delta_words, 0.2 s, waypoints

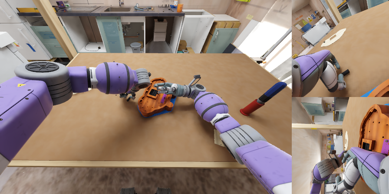R 67 335 343, -72 -46 -52, -68 38 62, 31, tips 16 15 108, 16 78 108, 6 43 74, -10 40 66. L -108 469 390, 0 100 0, 91 0 -42, 10, tips 17 -29 106, 17 -65 108, 6 -44 74, -10 -41 66. Base. Head 0 50. Camera 1249, 0 77 64, 100 0 0

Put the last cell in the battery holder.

R close 1t500500499i500499500m500500500r500500499 L down 1t500500500i500500500m500500500r500500500 B500500500
